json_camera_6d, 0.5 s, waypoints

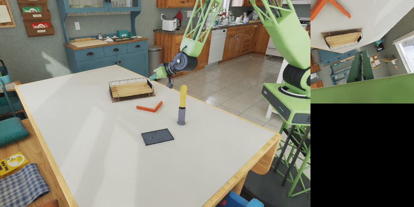R -26 -135 1039, -69 24 68, -65 22 -73, 6. Base. Camera 600, -1 -89 -47
{"arm": {"position": [-0.026, -0.135, 1.039], "rotation": [0.328, 0.945, -0.003, -0.646, 0.222, -0.731], "gripper": 0.006}, "base": [0.000, 0.000, 0.000]}

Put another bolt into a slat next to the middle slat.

{"arm": {"position": [-0.032, -0.143, 1.089], "rotation": [0.090, 0.969, -0.228, -0.813, -0.061, -0.579], "gripper": 0.000}, "base": [0.000, 0.000, 0.000]}
